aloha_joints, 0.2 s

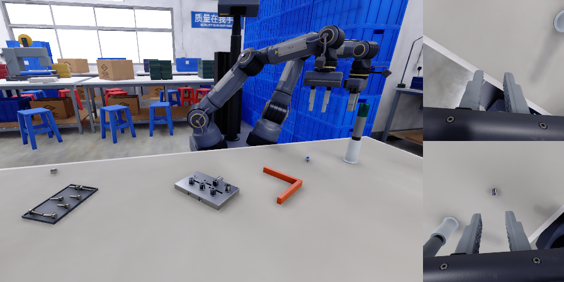R joints -70 61 -60 42 27 103 76, 434 150 205, 8 -7 -99, -71 -71 0, 30. L joints -24 -6 -37 93 -23 87 17, 332 401 172, 1 0 -100, 50 -86 1, 25. Torso joints 310. Base. Camera 1078 -380 369, -91 21 -36, 23 97 0
[-0.421, -0.112, -0.646, 1.626, -0.407, 1.522, 0.304, 0.23, -1.227, 1.066, -1.041, 0.741, 0.463, 1.798, 1.321, 0.27, 0.310, 0.000, 0.000, 0.000]

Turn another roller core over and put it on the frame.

[-0.421, -0.111, -0.646, 1.626, -0.407, 1.522, 0.304, 0.23, -1.398, 1.147, -1.116, 0.960, 0.330, 1.584, 1.335, 0.27, 0.310, 0.000, 0.000, 0.000]
